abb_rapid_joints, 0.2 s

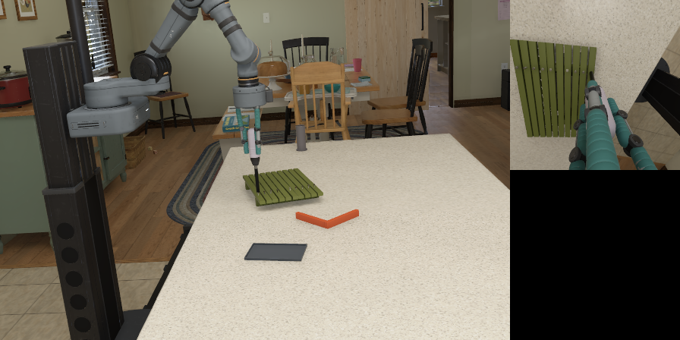R joints -2 17 33 119 -8 33 4, 532 -77 189, 0 0 -100, -45 -89 0, 33. Torso joints 833. Base. Camera 703 -1901 631, -9 96 -27, 99 7 -8
MoveAbsJ [-2.4,17.3,32.9,118.9,-8.2,32.6,3.8], vmax, fine, tool0;
g_MoveTo 33.4;
Set_torso [832.7];
Set_base [0.0,0.0,0.0];

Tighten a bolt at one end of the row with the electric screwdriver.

MoveAbsJ [-2.4,17.4,33.5,118.9,-8.1,32.0,3.9], vmax, fine, tool0;
g_MoveTo 0.0;
Set_base [-0.2,0.1,0.0];
